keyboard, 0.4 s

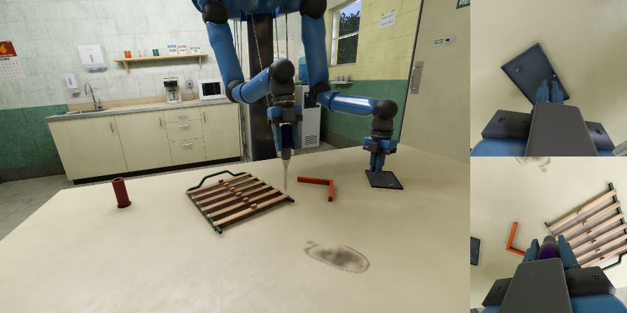R 144 214 666, 2 98 -19, -99 -1 -16, 39. L 510 372 786, -2 100 -3, -49 1 87, 9. Base. Camera 412, -3 33 94, 100 8 0

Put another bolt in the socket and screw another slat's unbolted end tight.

R> d2 f2 x9 L> d2 f6 w2
